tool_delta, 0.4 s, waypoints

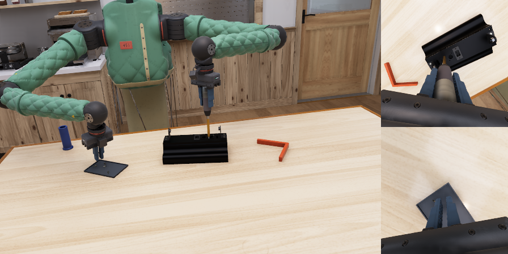R -418 594 1146, -18 97 19, 73 0 68, 10. L 31 410 1177, 0 100 0, -72 0 69, 31. Base. Camera 635, -3 39 92, 100 8 0

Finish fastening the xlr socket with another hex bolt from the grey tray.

R500500500 L501500502500500500490 B500499500
